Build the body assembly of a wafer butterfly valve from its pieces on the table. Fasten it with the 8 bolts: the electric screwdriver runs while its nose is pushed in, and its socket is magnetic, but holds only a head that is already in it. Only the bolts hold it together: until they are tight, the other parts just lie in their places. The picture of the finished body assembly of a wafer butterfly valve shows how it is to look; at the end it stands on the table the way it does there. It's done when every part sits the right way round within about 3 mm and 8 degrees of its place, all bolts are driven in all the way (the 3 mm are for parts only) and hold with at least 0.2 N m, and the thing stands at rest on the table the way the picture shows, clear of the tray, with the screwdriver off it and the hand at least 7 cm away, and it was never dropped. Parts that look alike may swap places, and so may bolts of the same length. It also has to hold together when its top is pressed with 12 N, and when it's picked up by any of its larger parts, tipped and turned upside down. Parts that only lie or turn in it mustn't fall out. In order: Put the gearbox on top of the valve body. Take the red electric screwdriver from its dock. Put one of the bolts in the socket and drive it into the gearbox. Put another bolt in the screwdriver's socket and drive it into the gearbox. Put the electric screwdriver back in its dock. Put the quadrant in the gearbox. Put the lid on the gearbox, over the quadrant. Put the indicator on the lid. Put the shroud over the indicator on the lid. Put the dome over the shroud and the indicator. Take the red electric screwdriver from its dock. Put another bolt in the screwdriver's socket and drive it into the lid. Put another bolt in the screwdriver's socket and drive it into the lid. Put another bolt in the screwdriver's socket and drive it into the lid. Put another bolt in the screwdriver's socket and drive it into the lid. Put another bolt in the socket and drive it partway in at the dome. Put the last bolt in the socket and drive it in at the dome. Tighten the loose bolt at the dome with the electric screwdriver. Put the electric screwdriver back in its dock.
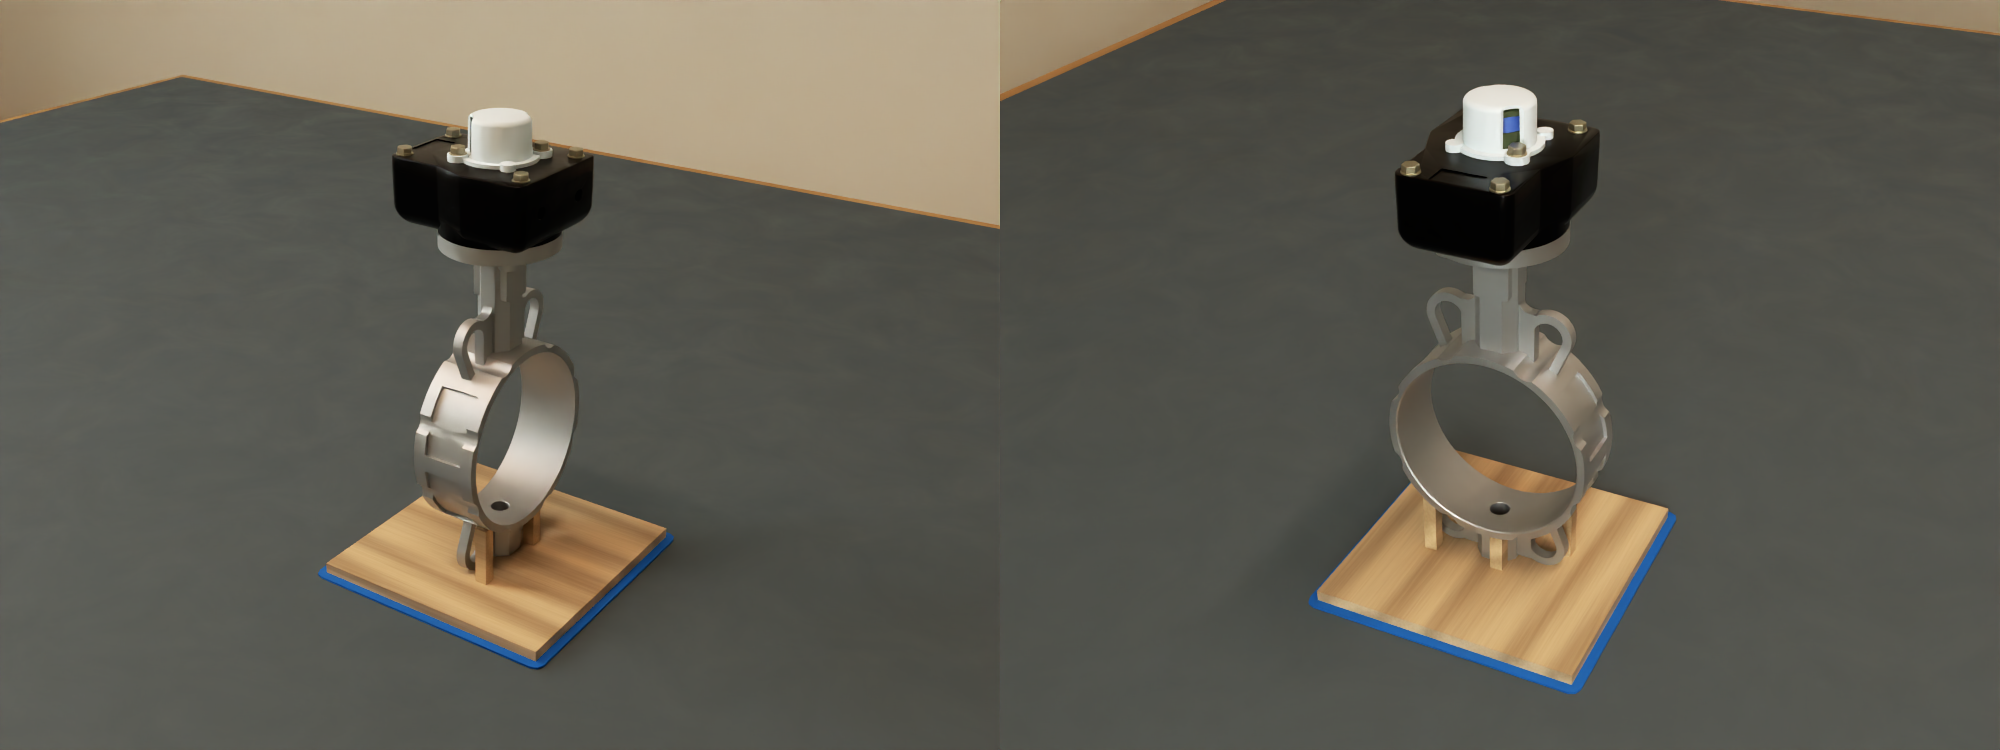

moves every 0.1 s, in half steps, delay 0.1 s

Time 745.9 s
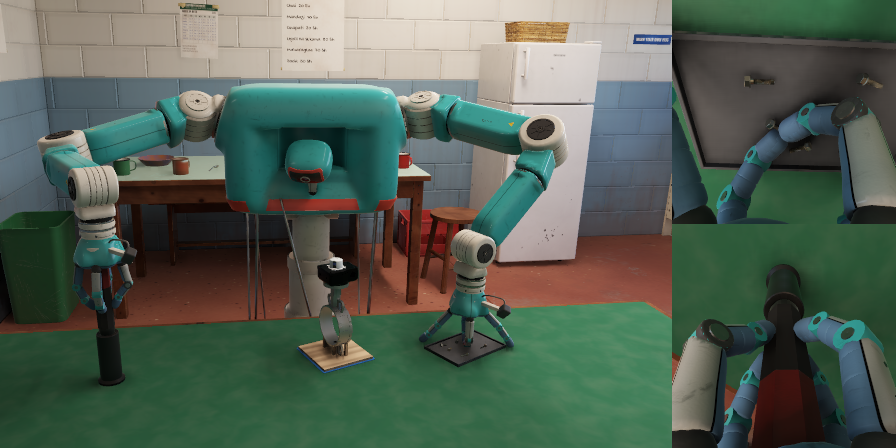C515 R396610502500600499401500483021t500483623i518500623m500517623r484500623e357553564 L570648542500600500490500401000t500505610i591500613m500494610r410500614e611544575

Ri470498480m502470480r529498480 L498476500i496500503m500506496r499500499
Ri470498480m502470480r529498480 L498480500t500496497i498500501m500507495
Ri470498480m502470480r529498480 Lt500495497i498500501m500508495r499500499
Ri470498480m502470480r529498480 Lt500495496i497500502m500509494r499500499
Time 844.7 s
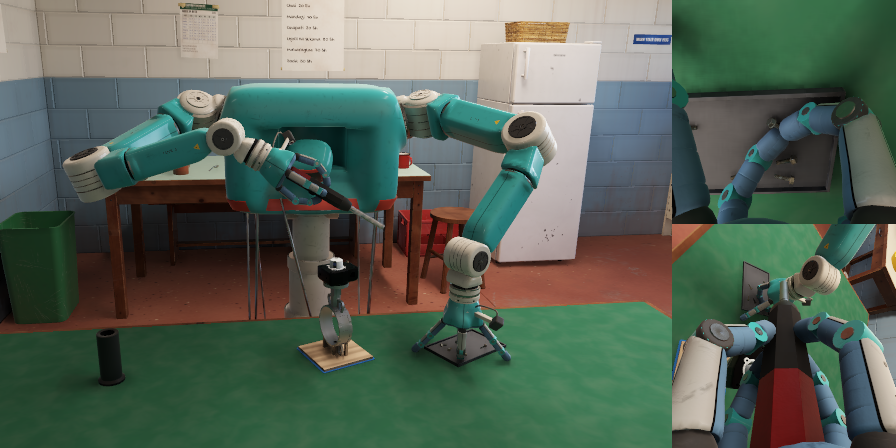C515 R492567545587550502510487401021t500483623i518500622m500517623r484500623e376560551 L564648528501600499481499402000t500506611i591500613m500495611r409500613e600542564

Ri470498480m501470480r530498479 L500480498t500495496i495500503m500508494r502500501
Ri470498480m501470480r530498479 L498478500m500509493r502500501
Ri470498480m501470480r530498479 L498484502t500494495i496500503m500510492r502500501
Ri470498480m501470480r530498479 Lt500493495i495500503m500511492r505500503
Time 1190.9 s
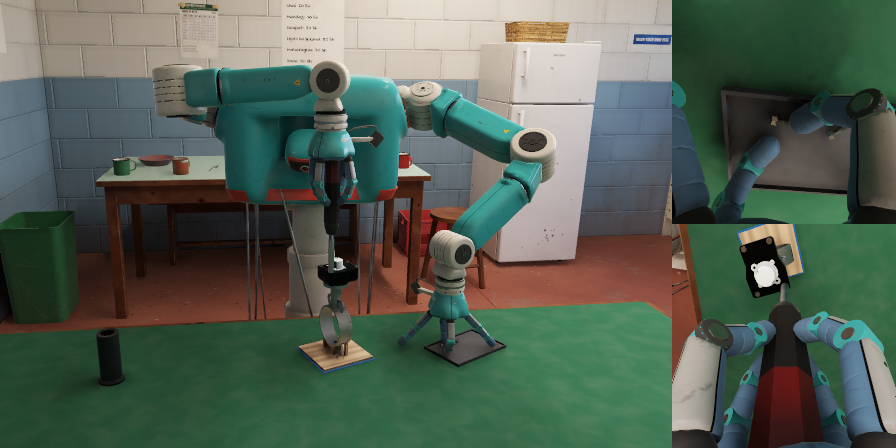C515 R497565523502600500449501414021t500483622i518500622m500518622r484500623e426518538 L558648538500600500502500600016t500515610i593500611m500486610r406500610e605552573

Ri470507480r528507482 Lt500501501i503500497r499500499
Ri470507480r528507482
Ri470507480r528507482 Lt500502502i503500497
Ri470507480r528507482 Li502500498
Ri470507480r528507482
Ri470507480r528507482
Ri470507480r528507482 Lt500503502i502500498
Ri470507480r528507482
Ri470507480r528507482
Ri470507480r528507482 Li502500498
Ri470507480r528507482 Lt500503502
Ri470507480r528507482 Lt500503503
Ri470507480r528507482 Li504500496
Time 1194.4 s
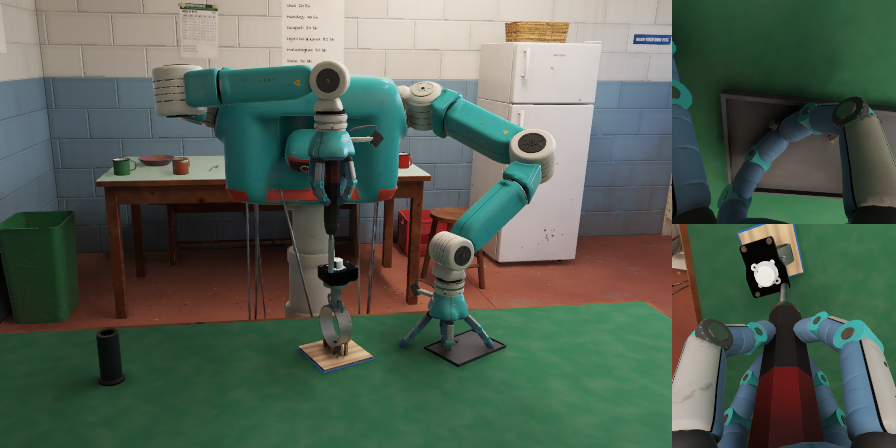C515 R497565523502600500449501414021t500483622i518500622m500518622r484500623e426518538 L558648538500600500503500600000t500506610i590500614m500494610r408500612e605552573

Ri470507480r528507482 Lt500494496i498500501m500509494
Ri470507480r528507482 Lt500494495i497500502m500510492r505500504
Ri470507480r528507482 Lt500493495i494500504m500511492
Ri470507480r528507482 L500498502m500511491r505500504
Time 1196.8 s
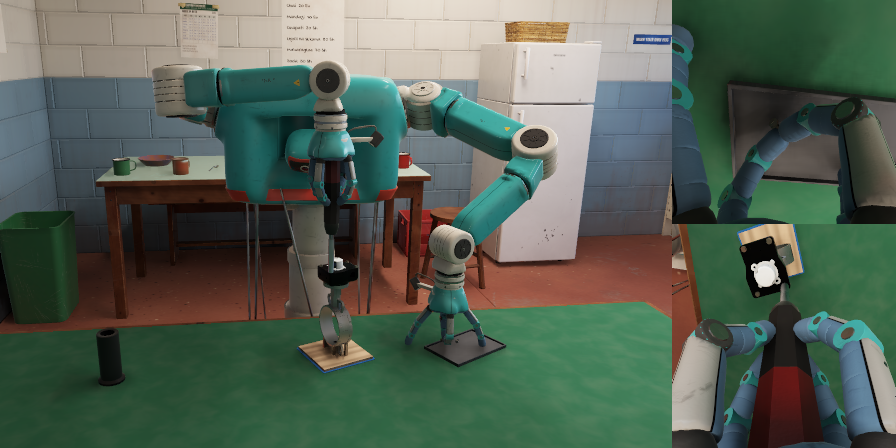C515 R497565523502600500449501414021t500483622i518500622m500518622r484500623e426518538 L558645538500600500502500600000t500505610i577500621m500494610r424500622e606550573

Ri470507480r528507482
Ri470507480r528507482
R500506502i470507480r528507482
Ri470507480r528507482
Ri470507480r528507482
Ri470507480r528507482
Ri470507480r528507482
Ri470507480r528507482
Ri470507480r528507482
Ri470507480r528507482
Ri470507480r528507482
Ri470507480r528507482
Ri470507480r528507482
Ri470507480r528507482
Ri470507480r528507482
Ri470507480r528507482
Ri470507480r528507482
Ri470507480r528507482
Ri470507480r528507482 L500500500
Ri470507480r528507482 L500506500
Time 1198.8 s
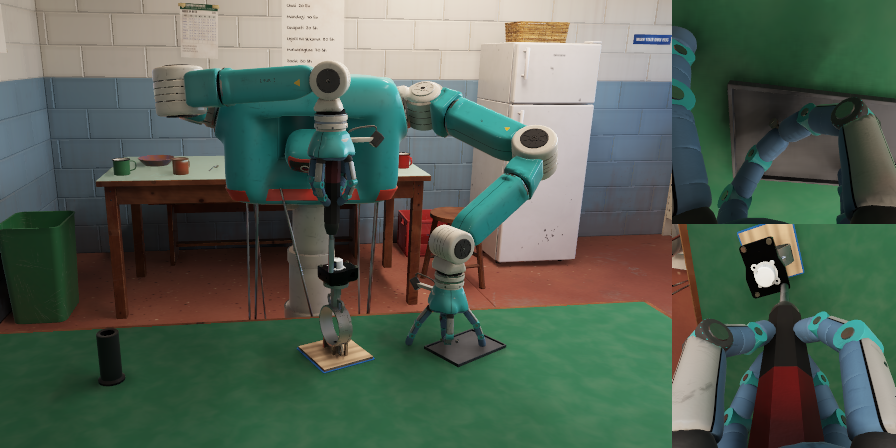C515 R498565523502600500449501414021t500483622i518500622m500518622r484500623e426518538 L558645538500600500502500600000t500505610i576500622m500494610r424500622e606550573

Ri470507480r528507482 L500510502
Ri470507480r528507482 L498512502
Ri470507480r528507482 L498510502
Ri470507480r528507482
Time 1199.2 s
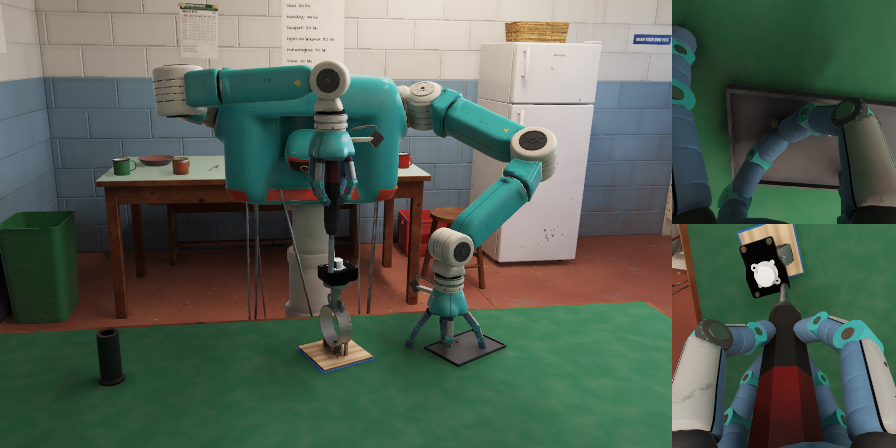C515 R497565523502600500449501414021t500483622i518500622m500518622r484500623e426518538 L558647538501600499502501600000t500505610i576500622m500494610r423500621e605551573

Ri470507480r528507482
Ri470507480r528507482
Ri470507480r528507482
Ri470507480r528507482 Lm500510492
Ri470507480r528507482 Lt500497498m500505497r501500501
Ri470507480r528507482 Lt500501500m500499500r500500501
Ri470507480r528507482 Lt500502500m500498500r501500500
Ri470507480r528507482 Lt500504500m500497500r501500500
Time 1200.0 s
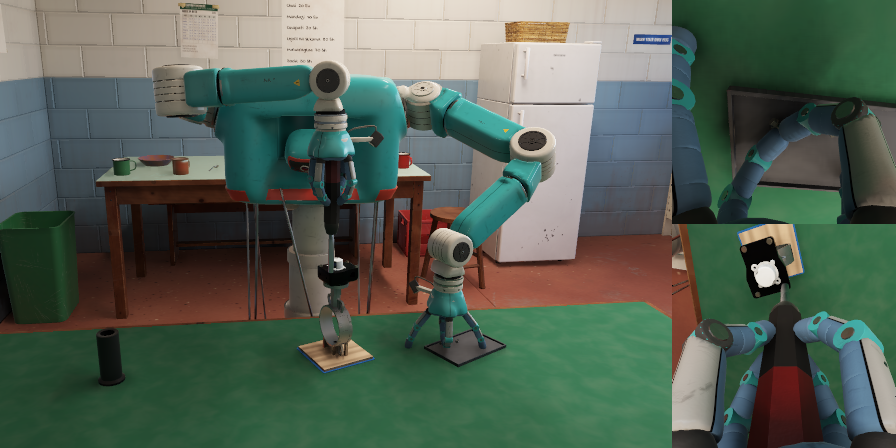C515 R497565523502600500449501414021t500483622i518500622m500518622r484500623e426518538 L557647538501600499502501600000t500506610i575500622m500494610r422500621e605552573

Ri470507480r528507482 Lt500504500m500496500r499500499
Ri470507480r528507482 Lr501500500
Ri470507480m501470481r528507482
Ri470507480m501470481r528507482 Lr501500501
Ri470507480r528507482
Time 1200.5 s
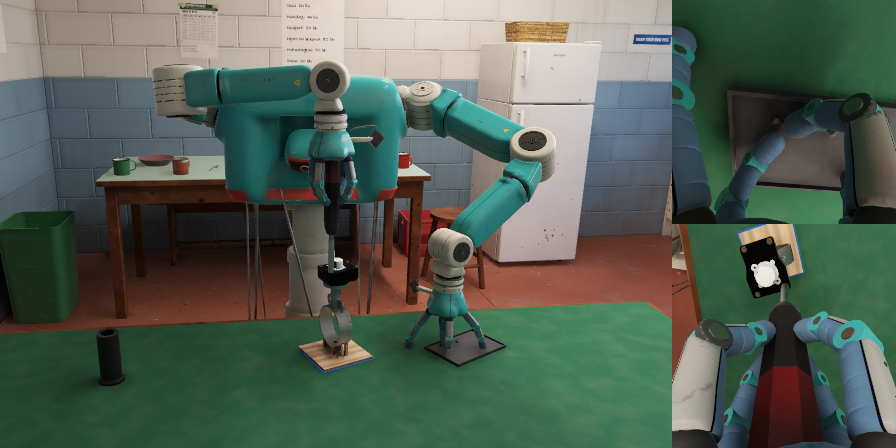C515 R497565523502600500449501414021t500483622i518500622m500518622r484500623e426518538 L558647538501600499502501600007t500510610i576500622m500490610r422500620e605552573

Ri470507480r528507482 Lr502500501
Ri470507480r528507482
Ri470507480r528507482 Lr502500501
Ri470507480r528507482
Ri470507480r528507482
Ri470507480r528507482 L501500504
Ri470507480r528507482 L501490504r502500502
Ri470507480r528507482 L500482502
R498506502i470507480r528507482 L498476500
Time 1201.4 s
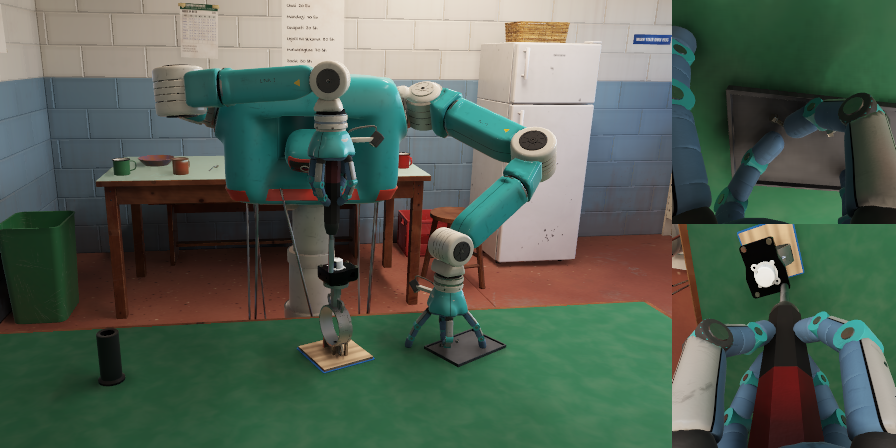C515 R498565523502600500449501414021t500483622i518500622m500518622r484500623e426518538 L558646538501600500502500600007t500510610i576500622m500490610r422500621e606551573

Ri470507480r528507482 L498480500t500501500i509500495m500499500r492500495
Ri470507480r528507482 Lt500501501i513500493m500499501r486500491
Ri470507480r528507482 Li516500490r486500491
Ri470507480m501470481r528507482 Lr488500491
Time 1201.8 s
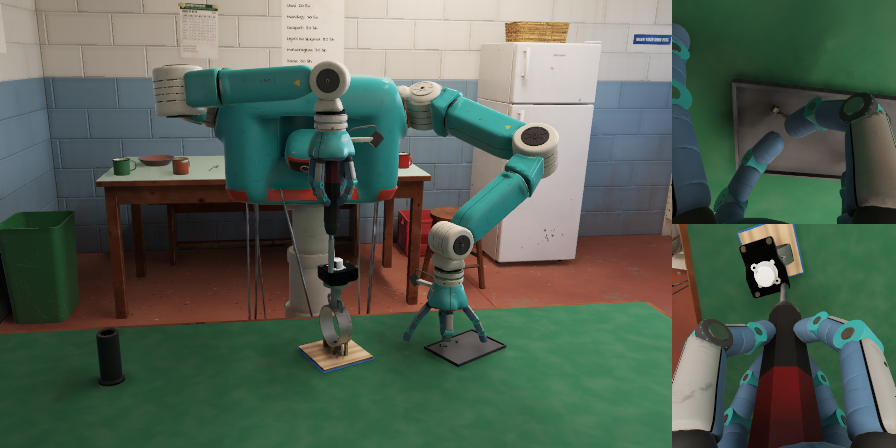C515 R497565523502600500449501414021t500483622i518500622m500518622r484500623e426518538 L557643538500600500502500600008t500510610i582500619m500490610r418500618e606549573

Ri470507480m501470481r528507482 Li508500494
Ri470507480m501470481r528507482 Li506500495r495500496
Ri470507480m501470481r528507482 Lr496500497
Ri470507480m501470481r528507482
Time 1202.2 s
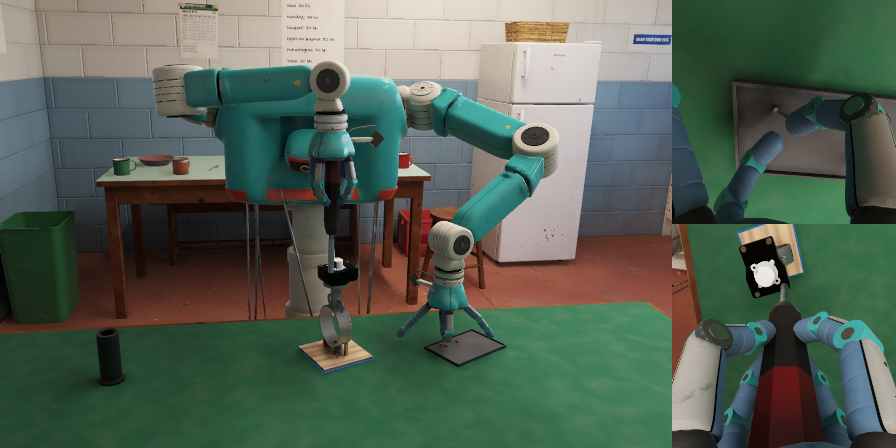C515 R497565523502600500449501414021t500483622i518500622m500518622r484500623e426518538 L557643538500600500502500600009t500511611i595500610m500489611r406500610e606549573

Ri470507480m501470481r528507482 Li502500498
Ri470507480m501470481r528507482
Ri470507480m501470481r528507482
Ri470507480m501470481r528507482
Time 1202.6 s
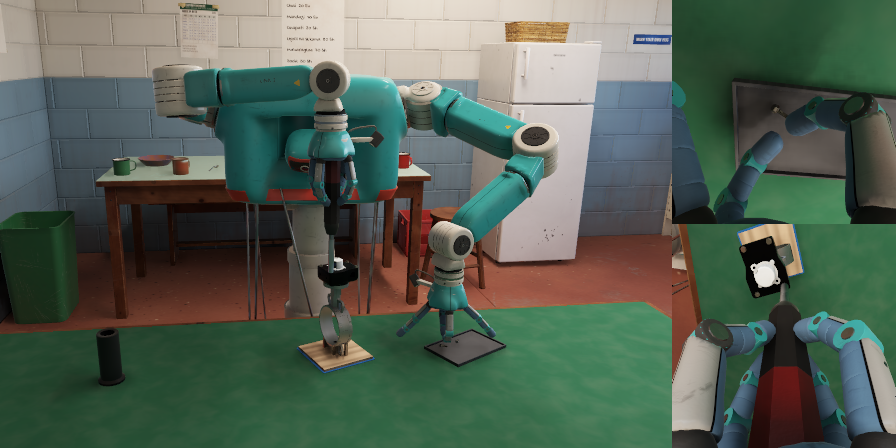C515 R497565523502600500449501414021t500483622i518500622m500518622r484500623e426518538 L557643538500600500502500600009t500511611i594500610m500489611r404500608e606549573

Ri470507480m501470481r528507482
Ri470507480m501470481r528507482
Ri470507480m501470481r528507482
Ri470507480m501470481r528507482
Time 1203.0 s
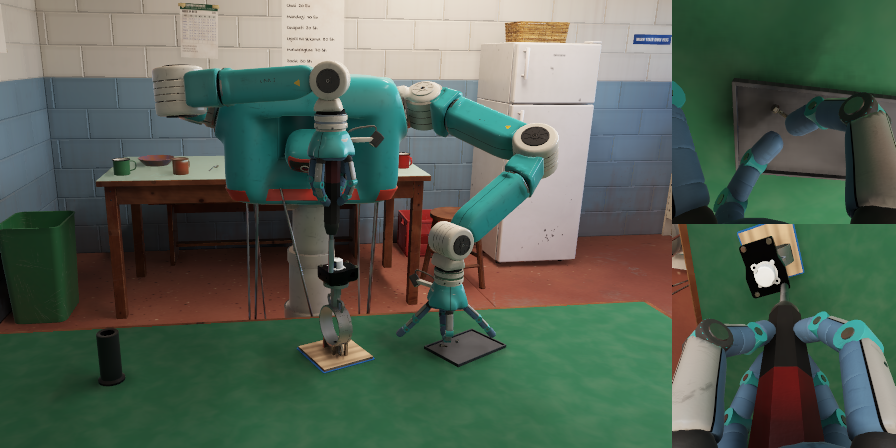C515 R497565523502600500449501414021t500483622i518500622m500518622r484500623e426518538 L557643538500600500502500600009t500511611i594500610m500489611r404500608e606549573

Ri470507480m501470481r528507482
Ri470507480m501470481r528507482
Ri470507480m501470481r528507482
Ri470507480m501470481r528507482
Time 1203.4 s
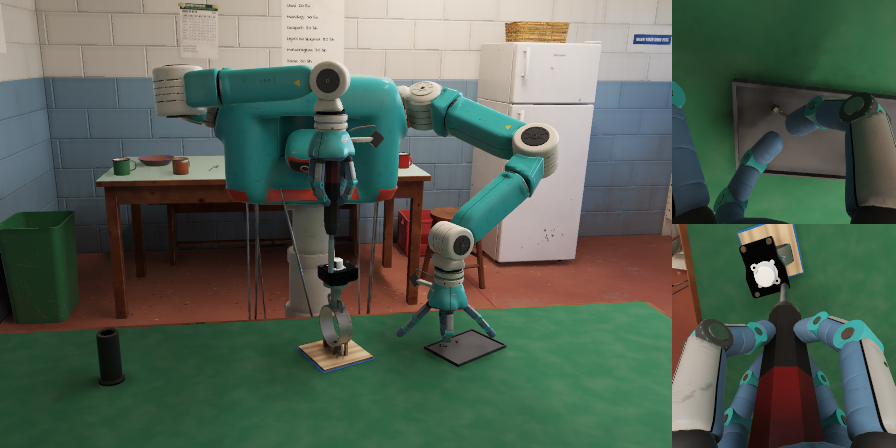C515 R497565523502600500449501414021t500483622i518500622m500518622r484500623e426518538 L557643538500600500502500600009t500511611i594500610m500489611r404500608e606549573

Ri470507480m501470481r528507482
Ri470507480m501470481r528507482
Ri470507480m501470481r528507482
Ri470507480m501470481r528507482
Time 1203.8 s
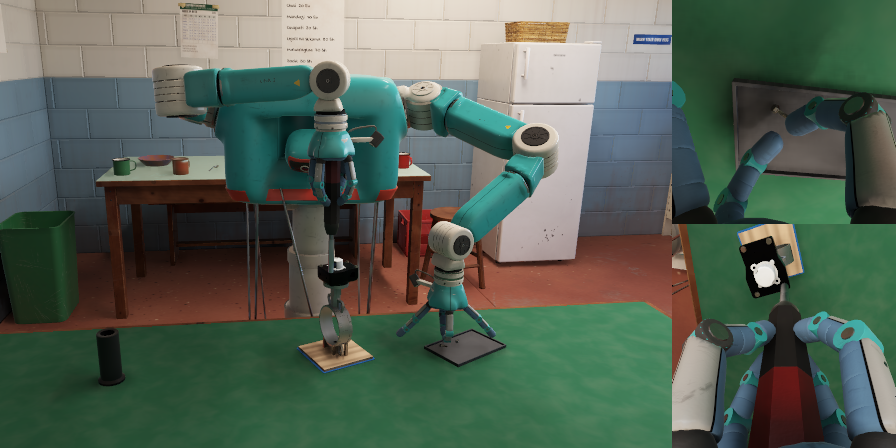C515 R497565523502600500449501414021t500483622i518500622m500518622r484500623e426518538 L557643538500600500502500600009t500511611i594500610m500489611r404500608e606549573

Ri470507480m501470481r528507482
Ri470507480m501470481r528507482
Ri470507480m501470481r528507482
Ri470507480m501470481r528507482
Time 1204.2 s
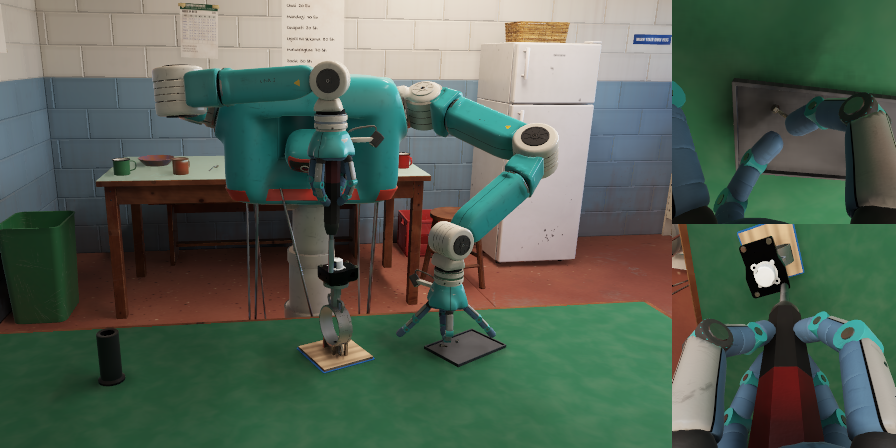C515 R497565523502600500449501414021t500483622i518500622m500518622r484500623e426518538 L557643538500600500502500600009t500511611i594500610m500489611r404500608e606549573

Ri470507480m501470481r528507482
Ri470507480m501470481r528507482
Ri470507480m501470481r528507482
Ri470507480m501470481r528507482
Ri470507480m501470481r528507482
Ri470507480m501470481r528507482
Ri470507480m501470481r528507482
Ri470507480m501470481r528507482
Ri470507480m501470481r528507482
Ri470507480m501470481r528507482
Ri470507480m501470481r528507482
Ri470507480m501470481r528507482
Ri470507480m501470481r528507482
Ri470507480m501470481r528507482
Rt500519489i470507479m501470480r528507481
Ri470507479m501470480r528507481
Ri470506480m501470481r528507482
Ri470506480m501470481r528507482
Ri470506480m501470481r528507482
Ri470506480m501470481r528507482
Ri470506480m501470481r528507482
Ri470506480m501470481r528507482
Ri470506480m501470481r528507482
Ri470506480m501470481r528507482
Ri470506480m501470481r528507482
Ri470506480m501470481r528507482
Ri470506480m501470481r528507482
Ri470506480m501470481r528507482
Ri470506480m501470481r528507482
Ri470506480m501470481r528507482
Ri470506480m501470481r528507482
Ri470506480m501470481r528507482
Ri470506480m501470481r528507482
Ri470506480m501470481r528507482
Ri470506480m501470481r528507482
Ri470506480m501470481r528507482
Ri470506480m501470481r528507482
Ri470506480m501470481r528507482
Ri470506480m501470481r528507482 L500498502
Ri470506480m501470481r528507482 L502508502
Ri470506480m501470481r528507482 L504516501
Ri470506480m501470481r528507482 L504518499
Ri470506480m501470481r528507482 L502514498
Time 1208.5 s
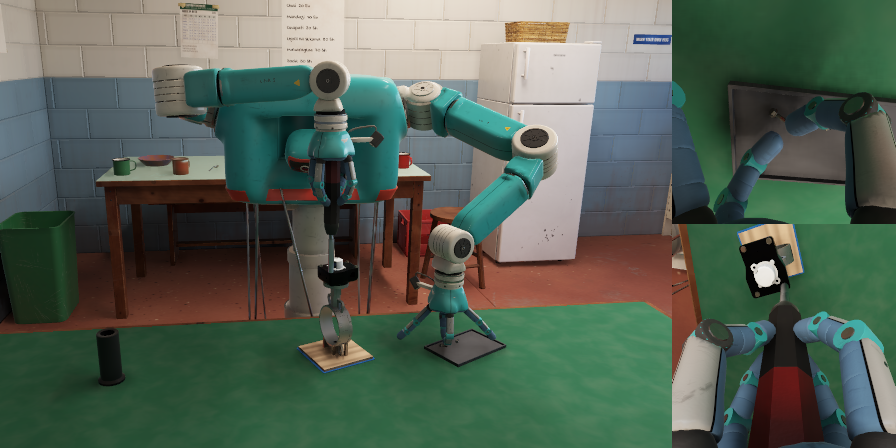C515 R497565523502600500449501414021t500483622i518500622m500518622r484500623e426518538 L558645538500600500502500600009t500511611i594500610m500489611r404500608e606551573

Ri470506480m501470481r528507482 L500512498500500502500
Ri470506480m501470481r528507482 L500508500
Ri470506480m501470481r528507482 L500502500500500500500
Ri470506480m501470481r528507482
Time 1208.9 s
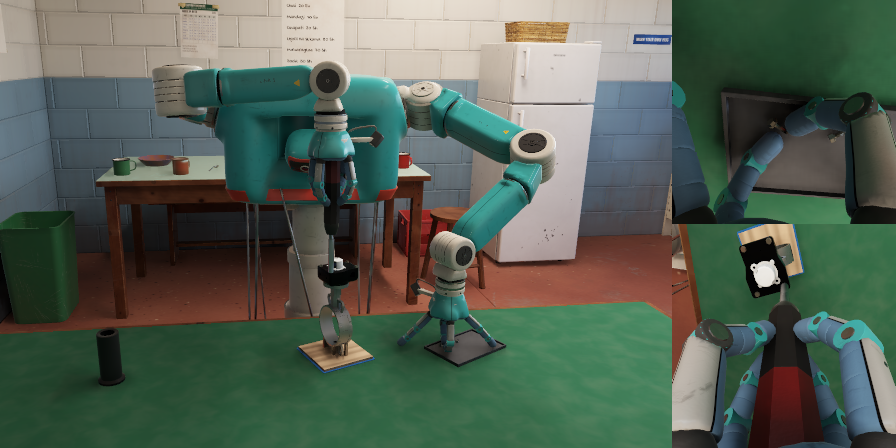C515 R497565523502600500449501414021t500483622i518500622m500518622r484500623e426518538 L558648538499600500502500600008t500511611i594500610m500489611r404500608e605552573

Ri470506480m501470481r528507482 Lt500501500m500499500
Ri470506480m501470481r528507482
Ri470506480m501470481r528507482
Ri470506480m501470481r528507482 Lt500501501m500499501
Ri470506480m501470481r528507482
Ri470506480m501470481r528507482 Lm500499501
Ri470506480m501470481r528507482
Ri470506480m501470481r528507482
Ri470506480m501470481r528507482
Ri470506480m501470481r528507482 Lm500498501
Ri470506480m501470481r528507482
Ri470506480m501470481r528507482 Lt500501502
Ri470506480m501470481r528507482 Lm500498502
Ri470506480m501470481r528507482
Ri470506480m501470481r528507482
Ri470506480m501470481r528507482 Lm500499501
Ri470506480m501470481r528507482
Ri470506480m501470481r528507482
Ri470506480m501470481r528507482
Ri470506480m501470481r528507482
Ri470506480m501470481r528507482
Ri470506480m501470481r528507482 Lt500502501
Ri470506480m501470481r528507482 Lt500495500i502500498m500505500
Ri470506480m501470481r528507482 L500502502
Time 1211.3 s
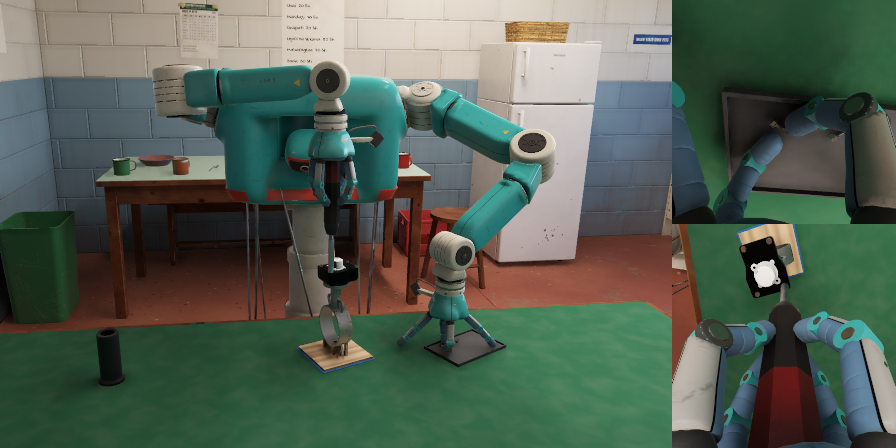C515 R497565523502600500449501414021t500483622i518500622m500518622r484500623e426518538 L558648538500600500502500600009t500511611i594500610m500489611r404500608e605552573

Ri470506480m501470481r528507482 Lm500505500
Ri470506480m501470481r528507482 Lt500495500m500505500
Ri470506480m501470481r528507482 Lt500499500m500501500
Ri470506480m501470481r528507482 Lt500498498i501500499m500504497r502500502
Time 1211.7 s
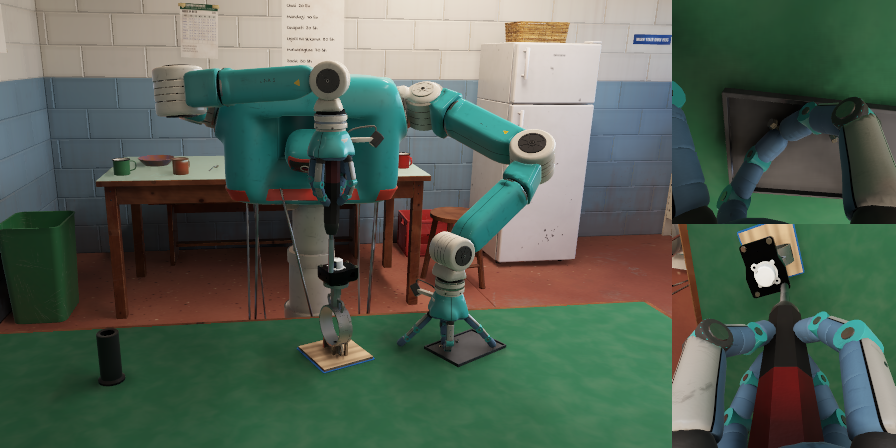C515 R497565523502600500449501414021t500483622i518500622m500518622r484500623e426518538 L558648538500600500502500600000t500506611i594500610m500493611r404500608e605553573

Ri470506480m501470481r528507482 Li499500500m500505496r504500503
Ri470506480m501470481r528507482 Lt500497498i499500501r505500504
Ri470506480m501470481r528507482 Li499500501r505500504
Ri470506480m501470481r528507482
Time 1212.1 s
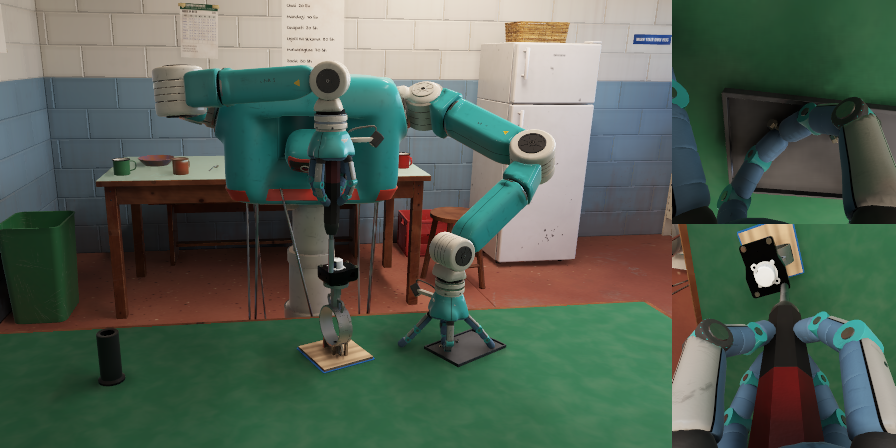C515 R497565523502600500449501414021t500483622i518500622m500518622r484500623e426518538 L558649537500600500502500600000t500505610i592500613m500494610r407500611e605553573

Ri470506480m501470481r528507482 L500496502
Ri470506480m501470481r528507482 L500488500r504500503
Ri470506480m501470481r528507482 L500482500t500496498i499500500m500506497r505500503
Ri470506480m501470481r528507482 L500478500i499500501m500507496r505500503
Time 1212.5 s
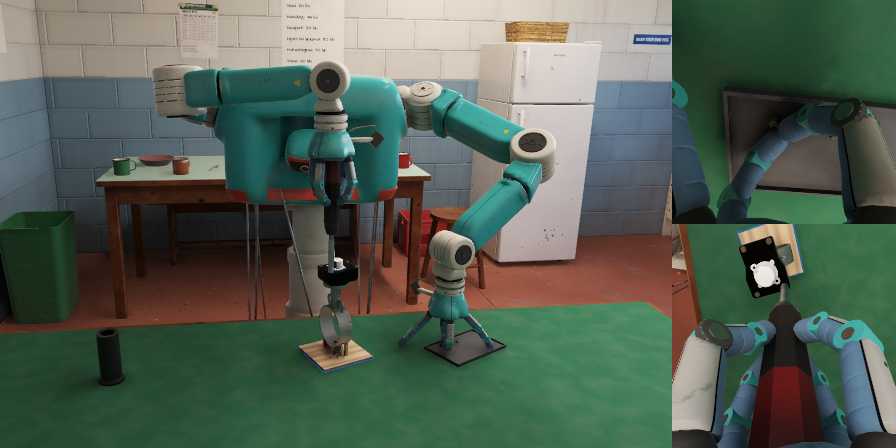C515 R497565523502600500449501414021t500483622i518500622m500518622r484500623e426518538 L558647538500600500502500600000t500505610i592500612m500494610r410500613e605552573

Ri470506480m501470481r528507482 L500482500t500496497i498500501m500508495r504500503
Ri470506480m501470481r528507482 L500488500t500495496i495500503m500509494
Ri470506480m501470481r528507482 Lt500494495i496500503m500510493r503500502
Ri470506480m501470481r528507482 Lt500493495i494500504m500511492r505500503
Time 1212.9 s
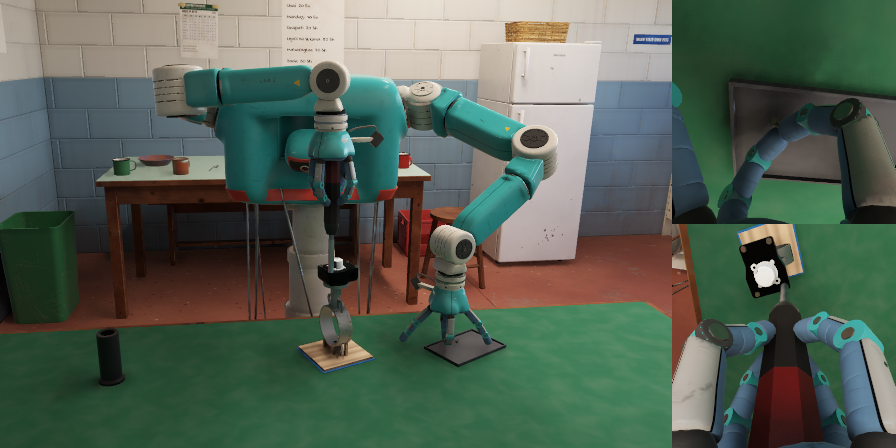C515 R497565523502600500449501414021t500483622i518500622m500518622r484500623e426518538 L558645537500600500502500600000t500505611i587500615m500494611r414500616e606550573

Ri470506480m501470481r528507482 Lt500493494i494500504m500511491r506500503
Ri470506480m501470481r528507482 L500498502t500492493i495500503m500512490r505500503
Ri470506480m501470481r528507482 Li495500503m500513489r505500503
Ri470506480m501470481r528507482 Li496500502r504500502
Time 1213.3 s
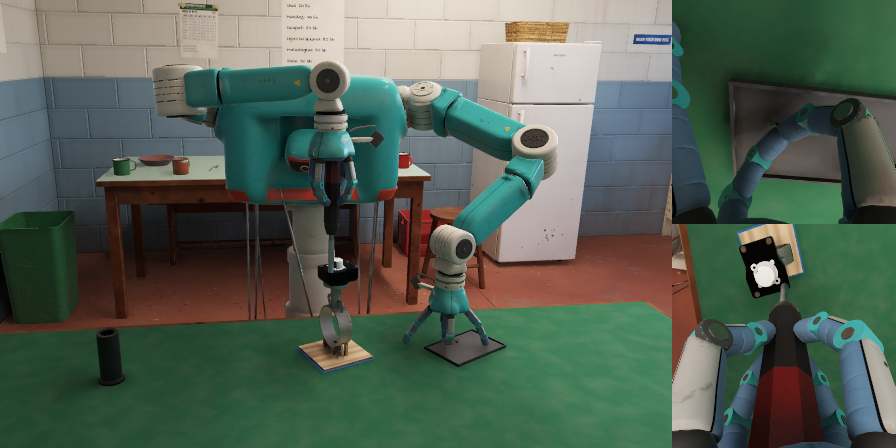C515 R497565523502600500449501414021t500483622i518500622m500518622r484500623e426518538 L558645538500600500502500600000t500505611i582500619m500494611r420500620e606550573

Ri470506480m501470481r528507482 Li496500502r504500502
Ri470506480m501470481r528507482
Ri470506480m501470481r528507482 Li497500501r502500501
Ri470506480m501470481r528507482 Li497500501
Ri470506480m501470481r528507482 Li497500501
Ri470506480m501470481r528507482
Ri470506480m501470481r528507482
Ri470506480m501470481r528507482
Ri470506480m501470481r528507482
Ri470506480m501470481r528507482
Ri470506480m501470481r528507482
Ri470506480m501470481r528507482
Ri470506480m501470481r528507482
Ri470506480m501470481r528507482
Ri470506480m501470481r528507482
Ri470506480m501470480r528507482
Ri470506480m501470480r528507482
Ri470506480m501470481r528507482
Ri470506480m501470481r528507482
Ri470506480m501470481r528507482
Ri470506480m501470480r528507482
Ri470506480m501470480r528507482
Ri470506480m501470480r528507482
Ri470506480m501470481r528507482
Ri470506480m501470481r528507482
Ri470506480m501470480r528507481
Ri470506480m501470480r528507482
Ri470506480m501470480r528507482
Ri470506480m501470481r528507482
Ri470506480m501470480r528507481
Ri470506480m501470480r528507481
Ri470506480m501470480r528507482
R498498502i470506480m501470481r528507482 L500484500
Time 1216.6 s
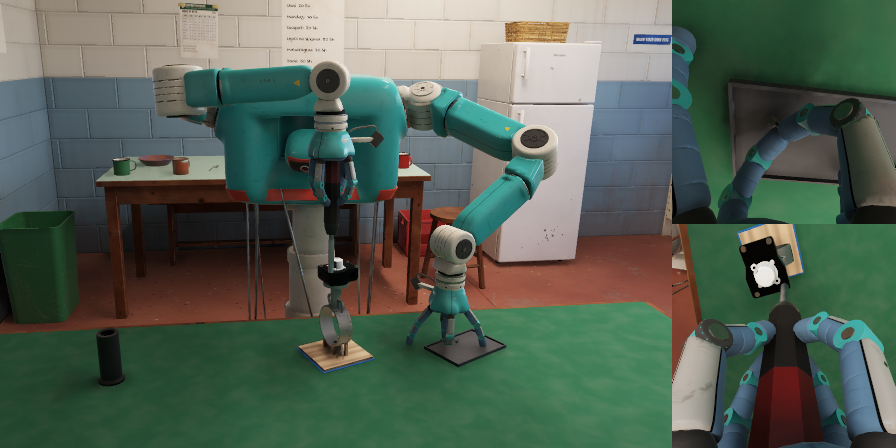C515 R497565523502600500449501414021t500483622i518500622m500518622r484500622e426518538 L558645538500600500502500600000t500505611i576500621m500494611r424500622e606550573

R500484502i470506480m501470481r528507482 L500462498
R500464502i470506480m501470480r528507481 L496440501497498505500
R501442504502498498500i470506479m501468478r529507481 L491430508495494515500
R498436502503494493500i470506480m501468478r529507481 L488430514492490522500
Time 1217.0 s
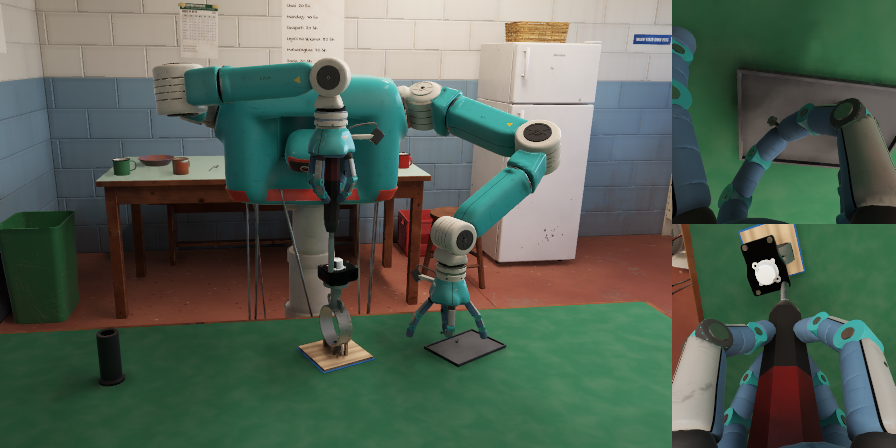C515 R498563523502600501449502414021t500483622i518500622m500518623r484500623e426517538 L558638537499600499502501600000t500505611i576500621m500494611r424500622e608546574

R500462498507488483500i470506480m501469479r529507481 L488444514490490524500
R500490490512484474500i470506480m501469479r529507481 L490456512490490526500
R502506486513480471500i470506480m501469479r529507481 L490460510490490526500
R502510487513480471500i470506480m501469479r529507481 L489458508490490524500e526476534
